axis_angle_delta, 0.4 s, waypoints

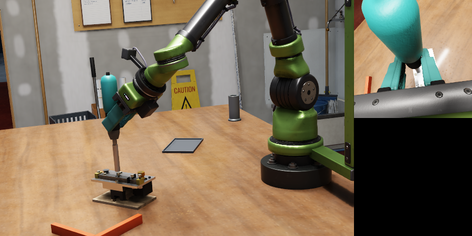R 429 -7 191, 50 -57 -65, -74 -67 0, 30. Camera 561 1185 455, -22 -95 -22, -97 24 -7

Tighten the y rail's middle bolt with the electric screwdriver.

position: -0.2 0.1 -0.7; rotation: 0.16 -0.97 0.20 0.1; gripper: 0.0
